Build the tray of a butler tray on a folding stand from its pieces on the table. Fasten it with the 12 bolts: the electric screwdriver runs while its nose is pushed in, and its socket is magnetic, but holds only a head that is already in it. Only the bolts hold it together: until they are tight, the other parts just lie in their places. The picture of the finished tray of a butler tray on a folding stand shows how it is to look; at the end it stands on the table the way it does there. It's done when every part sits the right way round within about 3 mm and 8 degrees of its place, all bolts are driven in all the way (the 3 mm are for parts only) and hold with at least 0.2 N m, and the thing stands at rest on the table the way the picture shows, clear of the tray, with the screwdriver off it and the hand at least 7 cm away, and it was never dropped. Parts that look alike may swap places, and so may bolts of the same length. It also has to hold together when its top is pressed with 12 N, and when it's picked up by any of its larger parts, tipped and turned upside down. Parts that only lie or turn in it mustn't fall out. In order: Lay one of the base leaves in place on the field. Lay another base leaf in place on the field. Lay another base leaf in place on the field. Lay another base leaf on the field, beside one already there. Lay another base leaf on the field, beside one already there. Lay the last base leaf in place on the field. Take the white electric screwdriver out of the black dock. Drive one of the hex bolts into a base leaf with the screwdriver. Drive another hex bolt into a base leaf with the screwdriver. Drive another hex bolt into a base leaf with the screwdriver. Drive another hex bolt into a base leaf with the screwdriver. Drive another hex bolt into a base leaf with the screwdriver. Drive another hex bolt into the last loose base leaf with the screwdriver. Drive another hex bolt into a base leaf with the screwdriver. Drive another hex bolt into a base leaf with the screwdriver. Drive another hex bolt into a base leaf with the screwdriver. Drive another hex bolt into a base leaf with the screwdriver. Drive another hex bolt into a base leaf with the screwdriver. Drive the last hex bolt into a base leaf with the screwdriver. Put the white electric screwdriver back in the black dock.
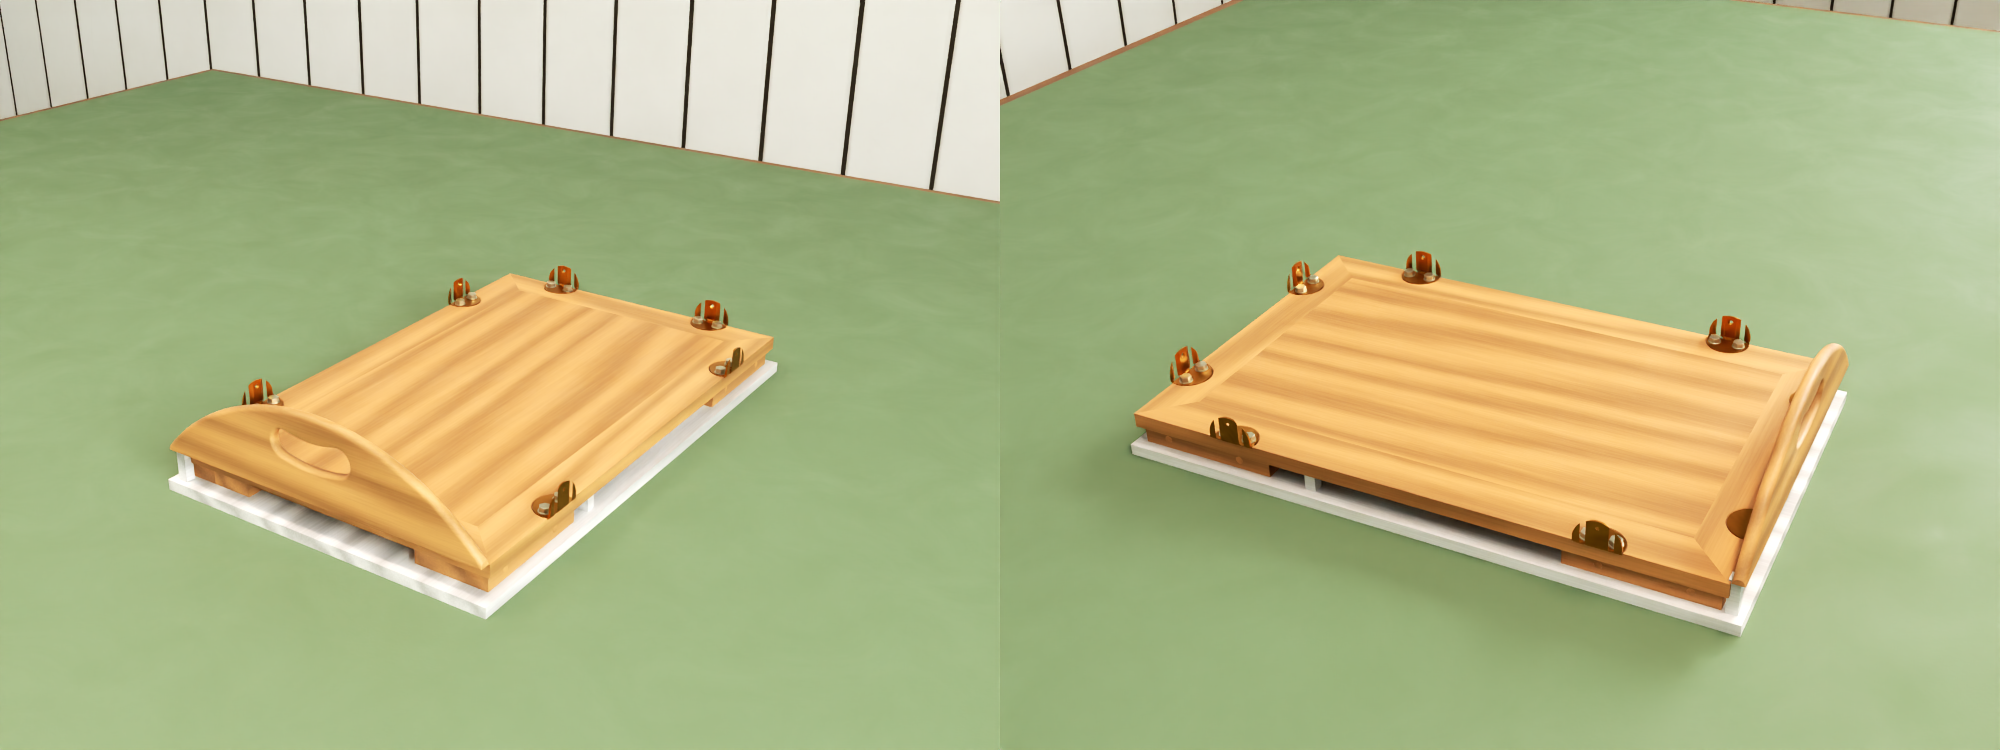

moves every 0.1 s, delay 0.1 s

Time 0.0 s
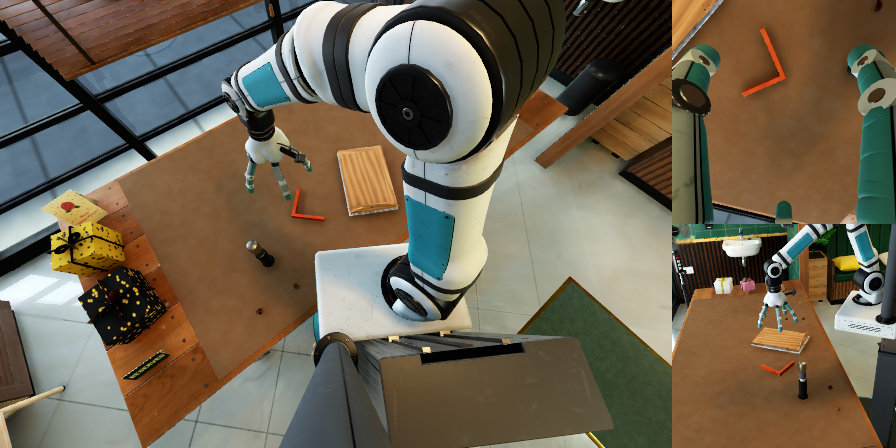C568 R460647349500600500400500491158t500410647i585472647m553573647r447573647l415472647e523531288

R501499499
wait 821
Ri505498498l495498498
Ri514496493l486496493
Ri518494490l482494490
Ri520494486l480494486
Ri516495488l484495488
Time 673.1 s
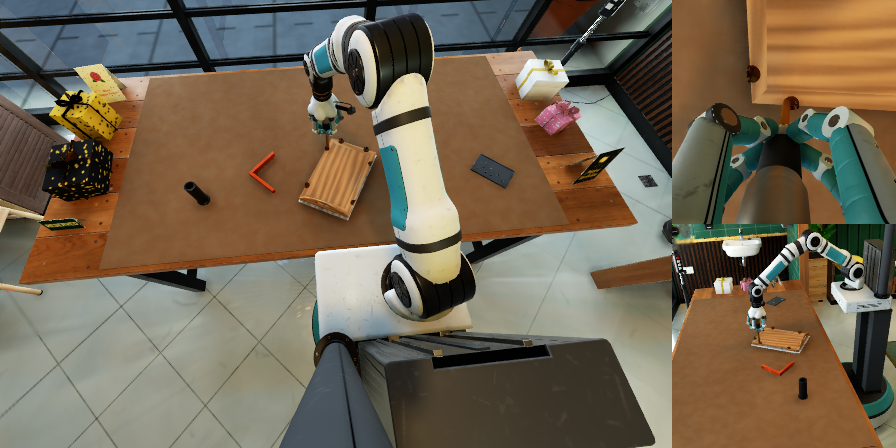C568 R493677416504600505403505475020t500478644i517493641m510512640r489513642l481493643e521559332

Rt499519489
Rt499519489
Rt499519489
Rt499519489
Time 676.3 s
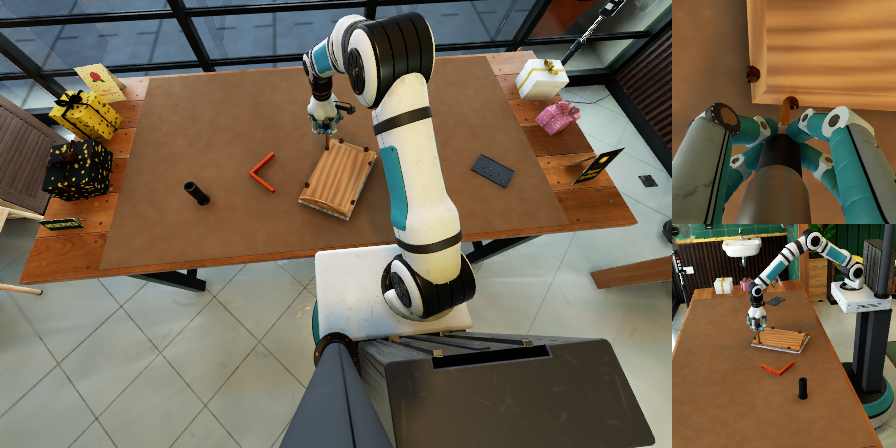C568 R493677415504600505403505475021t500478643i517493641m510512640r490513641l481493642e521559332

R502500499t499519488
R507500496503500506500t499519488
R513499493505500513500t499519489
R516499492506500516500t499519489
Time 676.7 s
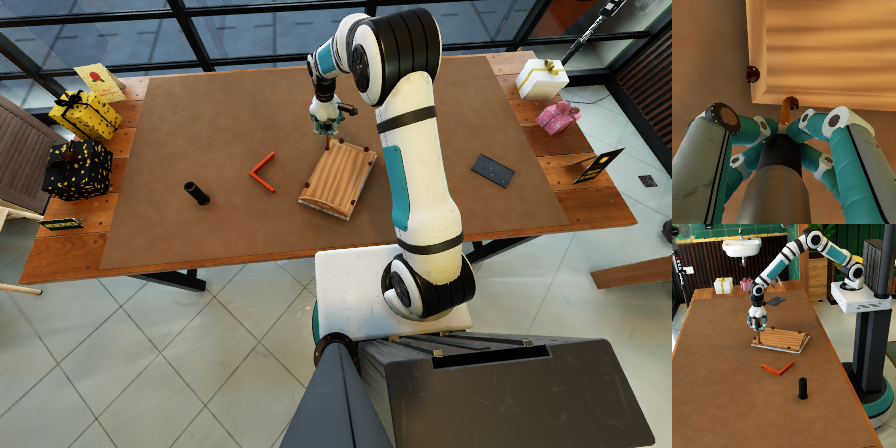C568 R496677414496600508403498475021t500478644i517493641m510512640r489513641l481493643e525555329

R516501493506500516500t499519488
R515502492506500515500t499519488
R515503492506501515500t499519488
R515504492506500516500t499520488
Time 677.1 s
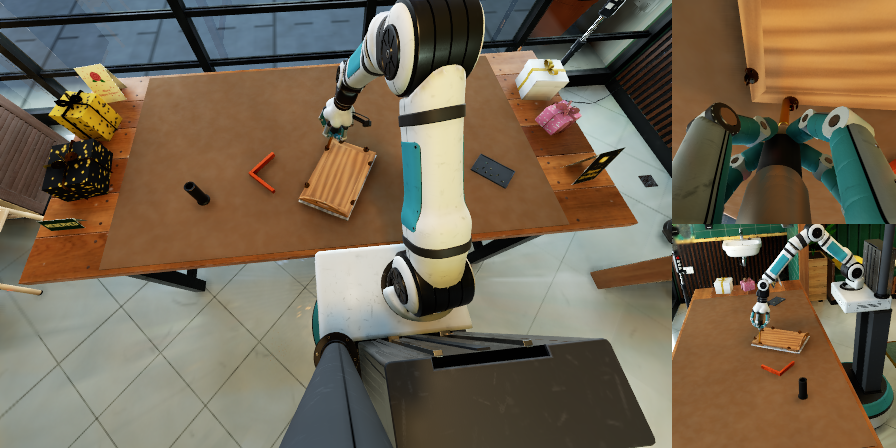C568 R501678412474595518406479474021t500478644i517494641m509512640r489513641l481493643e533549326

R514504494506500515500t499520488
R509501496504500510500t499520488i478508485
R503498498t499519488i478507485l527504481
R500496499t499520488
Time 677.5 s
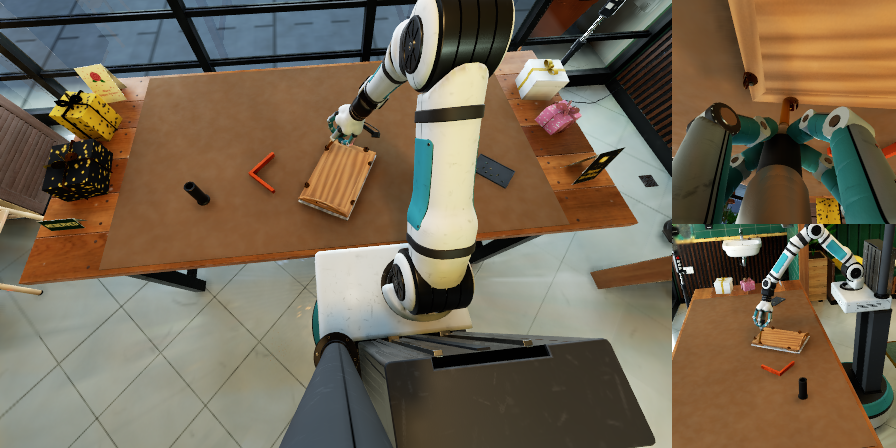C568 R504679410461589524409468472021t500478644i517494641m509512640r489513641l481492643e537548326

R500494499t499520488
R502489499t499520488m488485487
R505485498500500501500t499519488l527505481
R505488498t499519488
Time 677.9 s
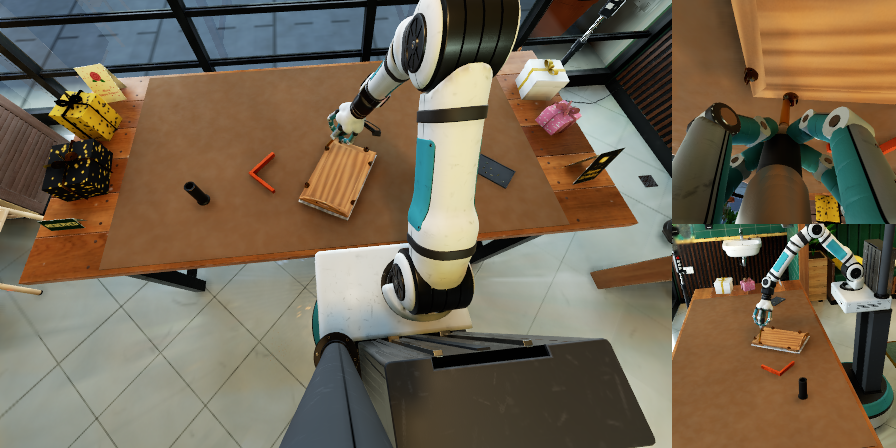C568 R505674410460589524410467472021t500478644i517494641m509512640r489513641l481492643e538546324

R503494498t499519488
Rt499519488
Rt499519488i478506485r512481485
Rt499519488
Rt499519488m489485487
Rt499519488
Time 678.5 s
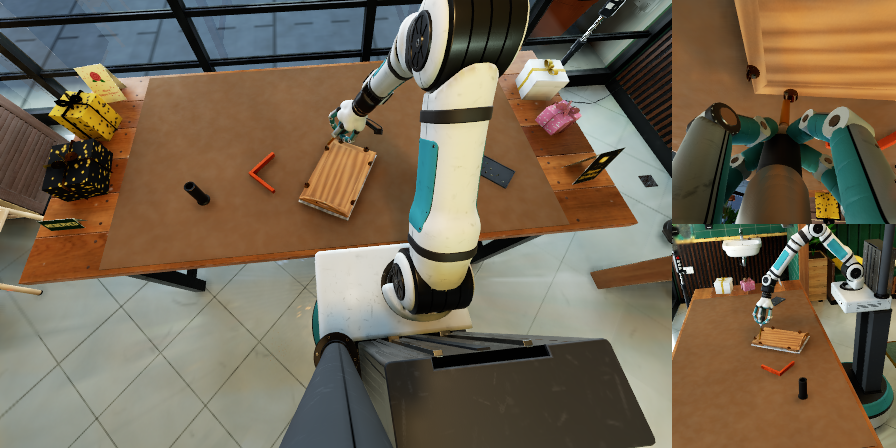C568 R505674410460589524410467472021t500478643i517494641m509512640r489513642l481493643e539546323

Rt499519488
Rt499519488
Rt499519488
Rt499519488l527506481
Rt499519488
Rt499519488
Rt499519488
Rt499519488i477506484
Rt499519488
Rt499519488m489484487
Rt499519488
Rt499519488
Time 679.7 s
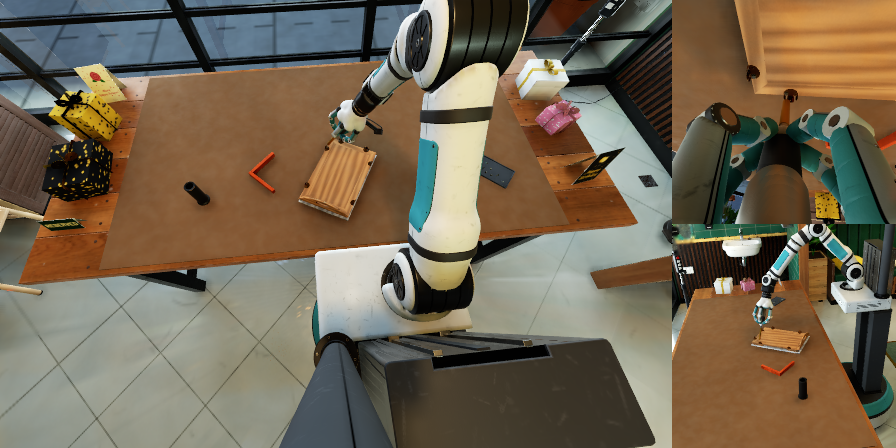C568 R505674409460589524410467472021t500478643i517493641m510512640r489513642l481493643e539546323

Rt499519488
Rt499519488
Rt499519488
Rt499519488
Rt499519488
Rt499519488
Rt499519488i477506484
Rt499519488r512481484
Rt499519488
Rt499519488
Rt499519488
Rt499519488
Rt499519488
Rt499519488
Rt499519488
Rt499519488i477505484
Rt499519488
Rt499519488
Rt499519488
Rt499519488
Rt499519488
Rt499519488
Rt499519488
Rt499519488
Rt499519488
Rt499519488
Rt499519488
Rt499519488
Rt499519488
R501496499t499519488
R503487497501500500500t499519488
R507479495501503501500t499519488
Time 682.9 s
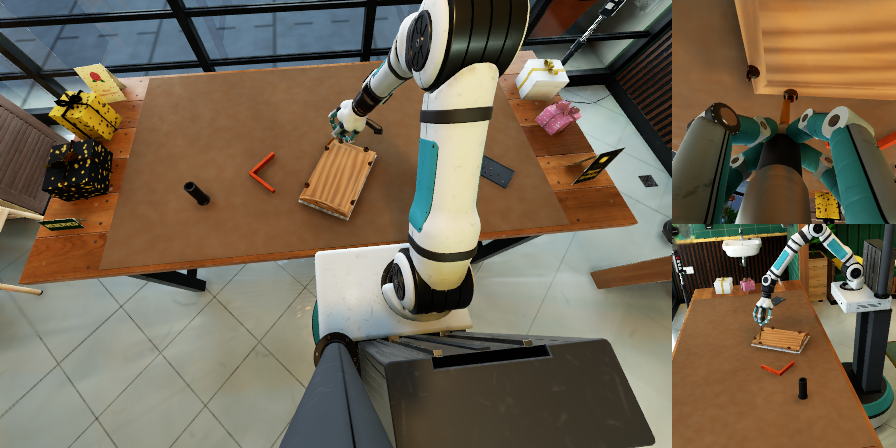C568 R506673409460589524410467472021t500478643i517493641m510512640r489513641l481493643e539545321

R517477495496514503500t499519488
R526481495491525506500t499519488
R531487496488530507500t499519488
R533493496487531507500t499519488r513482485
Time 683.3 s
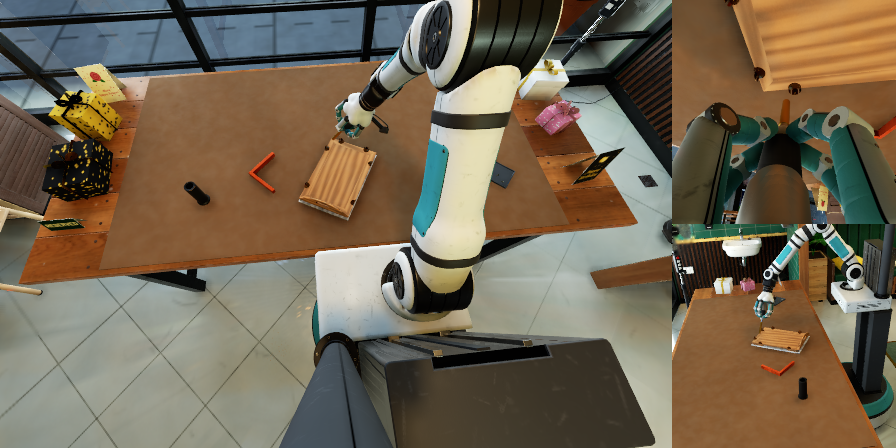C568 R514665408461588527408460499021t500478643i517493641m510512640r489513641l481493643e543540315

R534496496487530507500t499519488
R534497495487530506500t499519488
R535497494487531506500t499519488i477506484
R535496494487531506500t499519489r512481485
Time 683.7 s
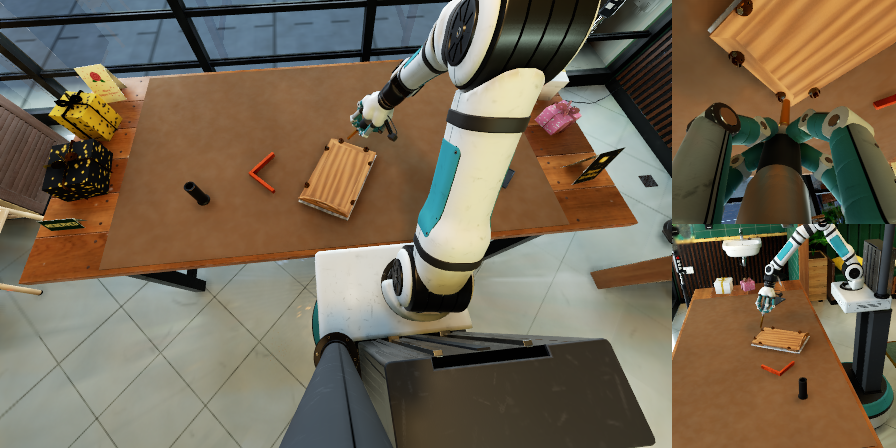C568 R528664406465590527424456548021t500478643i517493641m510512640r490513641l481493643e547539313

R534496494487530507500t499519489
R533496494488531506500t499519489
R533497495488531506500t499519488
R533497497488531506500t499519488
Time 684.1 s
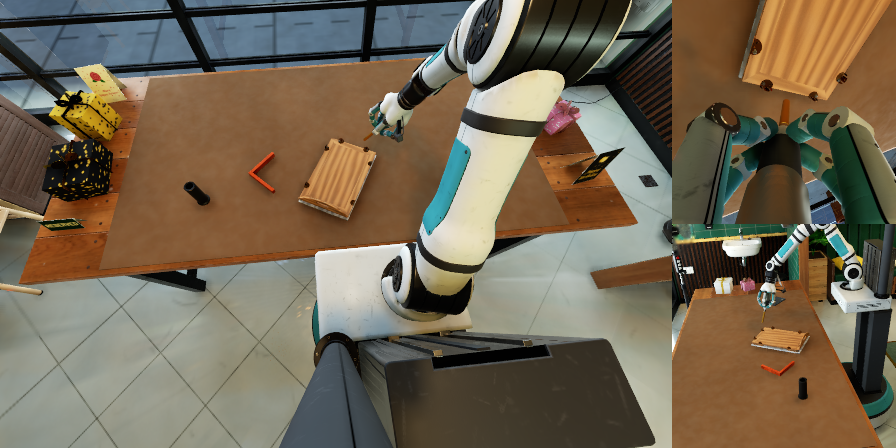C568 R543663404468591525460463584021t500478644i517493641m510512640r489513642l481493643e552538312

R532498497488531506500t499519488
R531497495489531506500t499519489
R531497495489532505500t499519489
R530497496489532505500t499519489
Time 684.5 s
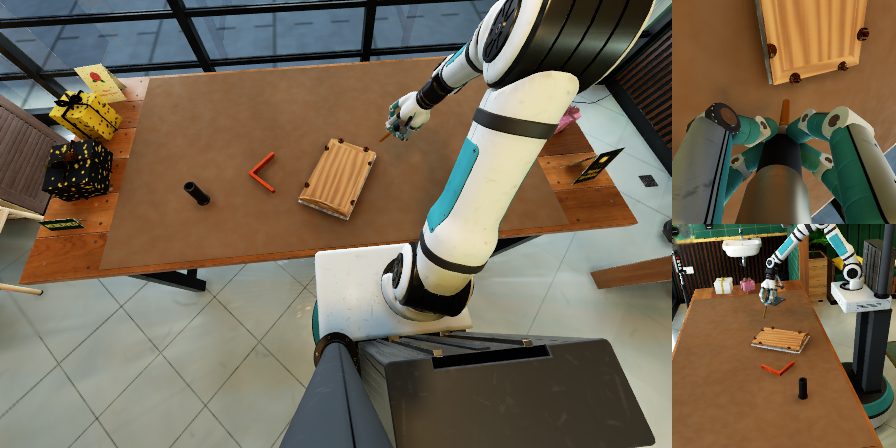C568 R557662402471593524507477597021t500478644i517493641m510512640r489513642l481493643e556538311

R530498496489532505500t499519489
R531498496490532505500t499519488
R532498495490532505500t499519488
R532498495490532505500t499519488
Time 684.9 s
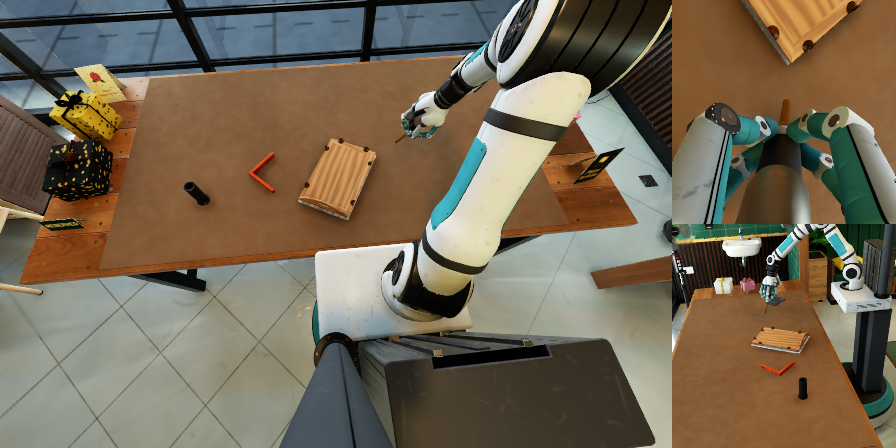C568 R570662401474594522553495584021t500478643i517493641m510512640r489513642l481493643e561539312

R531498497491532504500t499519489
R530497499491532504500t499519489
R530497498491532504500t499519489
R531496497492533504500t499519488
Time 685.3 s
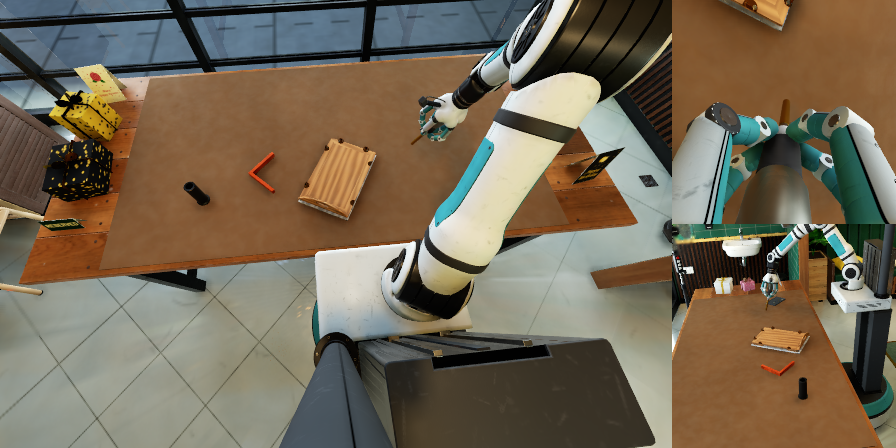C568 R584662400478595520587510549021t500478643i517493641m510512640r489513642l481493643e565541312

R531496496492533504500t499519488
R533496496492533503500t499519488
R533497498493533503500t499519488
R532498499493533503500t499519489
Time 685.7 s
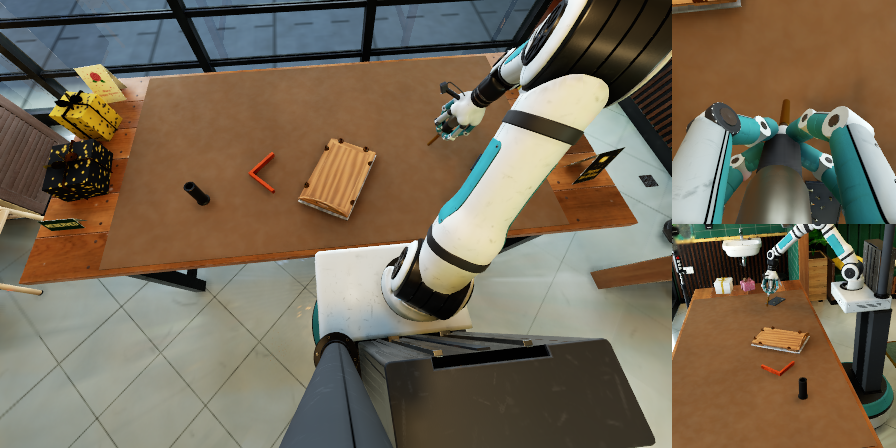C568 R598661398482597518598519500021t500478643i517493641m510512640r489513642l481493643e570543313

R532497498493533503500t499519489
R531497497494533502500t499519488
R531498497494533502500t499519488
R532499498494533502500t499519488
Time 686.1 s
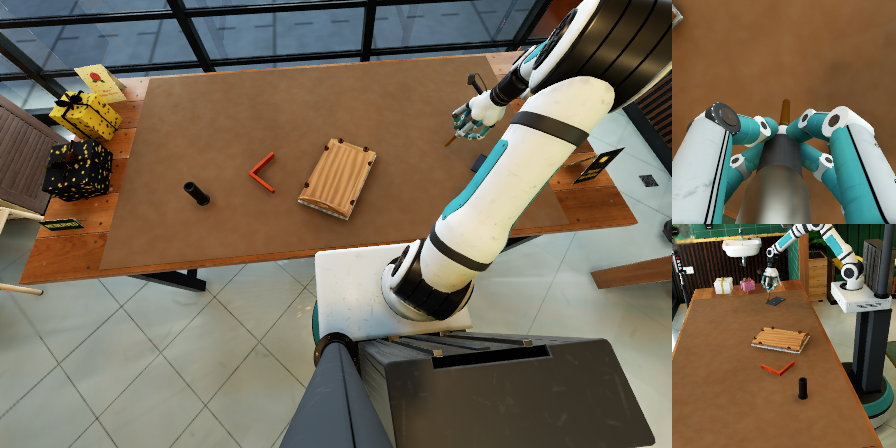C568 R612661398486598516585520451021t500478643i517493641m510512640r489513642l481493643e575546314

R532499498495534502500t499519488
R531498498496534501500t499519488
R532497497496533501500t499519488
R533497498496533501500t499519488
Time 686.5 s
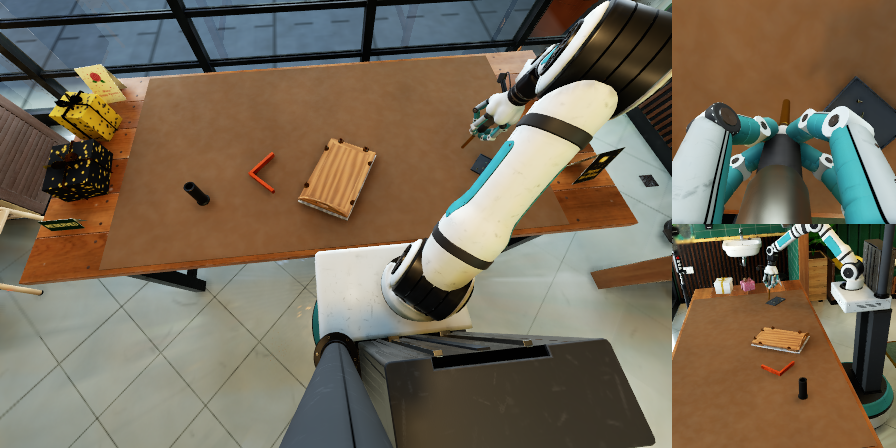C568 R628661397492599514543517411021t500478643i517493641m510512640r489513642l481493643e581550316

R532500498496534501500t499519488
R531502498496534500500t499519488
R531505499496534500500t499519488
R531509501497533500500t499519488
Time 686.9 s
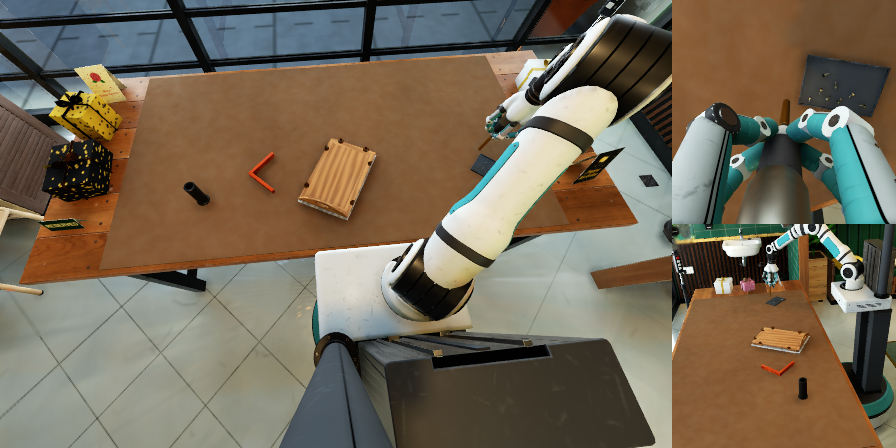C568 R643662397497599511493510401021t500478643i517493641m510512640r489513642l481493643e586556318

R528515501497530500500t499519488
R522519501497525500500t499519488
R513521500498515501500t499519488
R504520499499505501500t499519488
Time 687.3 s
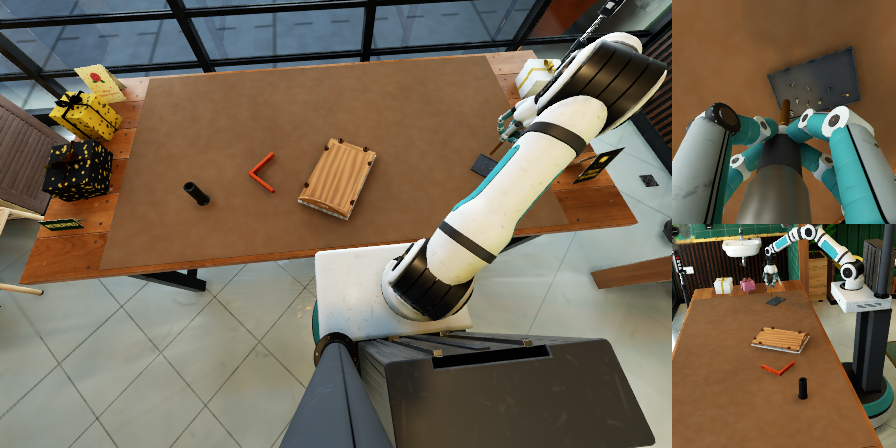C568 R652670397499600507459506409021t500478643i517493641m510512640r489513642l481493643e593566323

R501515499499500500500t499519488
R500510499t499519488
R500503499500500500500t499519488
R499499498t499519488
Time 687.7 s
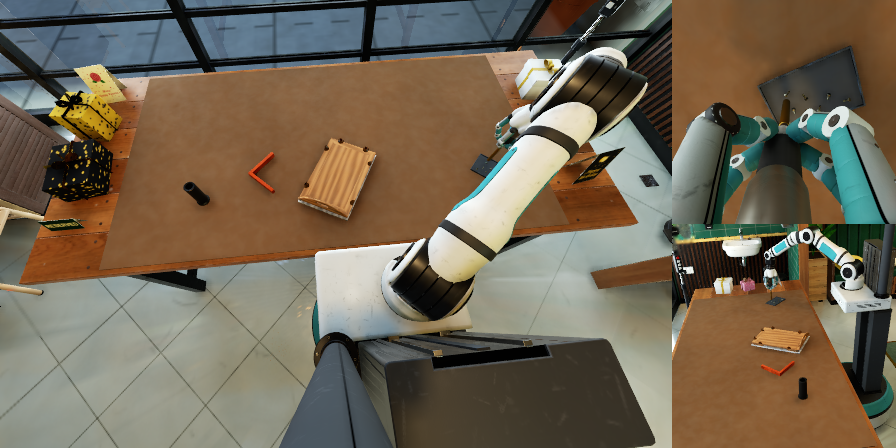C568 R653677397498600505458504409021t500478643i517493641m510512640r489513642l481493643e594569324

Rt499519488
R499498499t499519488
Rt499519488
Rt499519488
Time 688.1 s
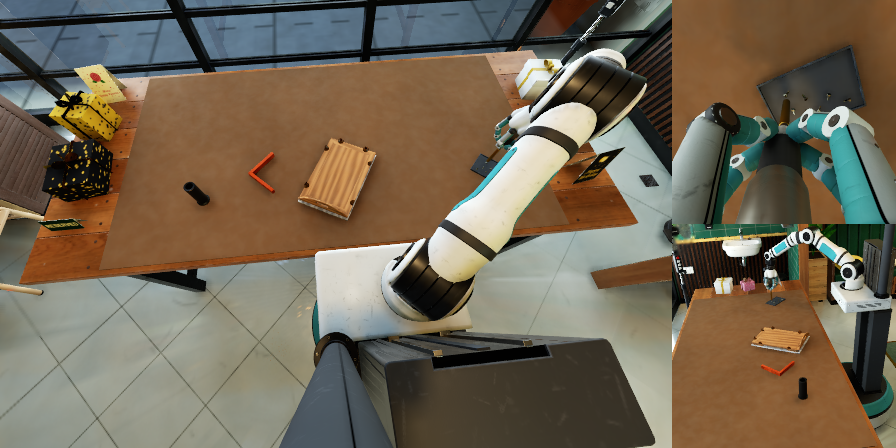C568 R653677397498600506458504409021t500478643i517493641m510512640r489513641l481493643e594569324

Rt499519488
Rt499519488
Rt499519488m489485487
Rt499519488
Rt499519488
Rt499519488
Rt499519488
Rt499519488i476506483
Rt499519488
Rt499519488
Rt499519488
Rt499519488
Rt499519488
Rt499519488
Rt499519488
Rt499519488
Rt499519488
Rt499519488
Rt499519488r512481484
Rt499519489
Rt499519489
Rt499519488l527505481
Rt499519488
Rt499519488
Rt499519489
Rt499519489i476507483
Rt499519489
Rt499519489m489485488
Rt499519489
Rt499519489
Rt499519488
Rt499519488
Rt499519488
Rt499519489
Rt499519489
Rt499519489
R500498499t499519488
R501501501t499519488
R502504502t499519489
R501505501t499519489
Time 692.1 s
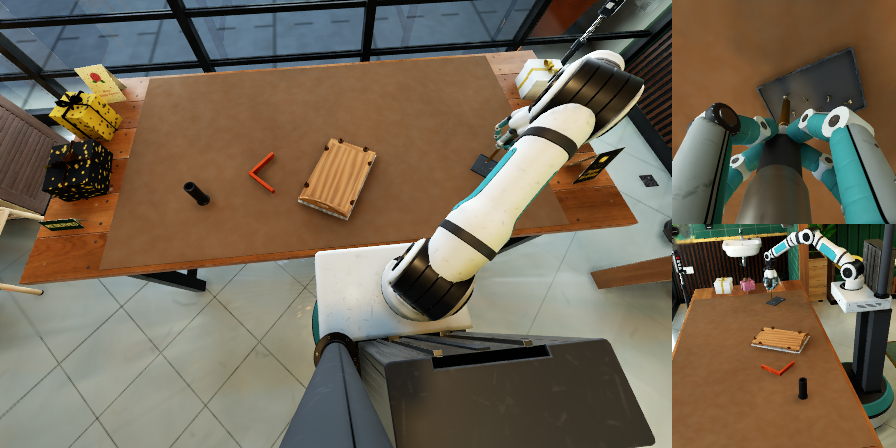C568 R654678398498600506458504409021t500478643i517493641m510512640r489513642l481493643e595571325

R499504500t499519489
R499502500t499519489
R499501500t499519489
R500500499t499519489
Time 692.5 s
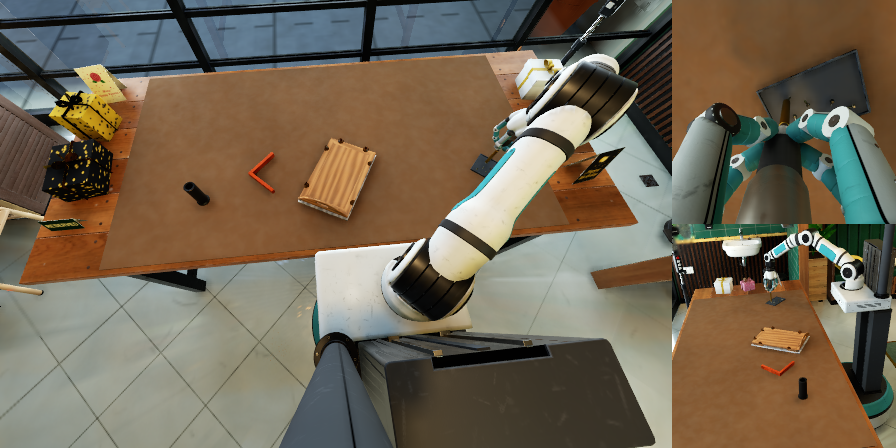C568 R654680398498600505458504409021t500478644i517493641m510512640r489513642l481493643e595572325

R500500499t499519489
Rt499519489
R499499499500496499500t499519489
R499499500500485499500t499519489i476506483
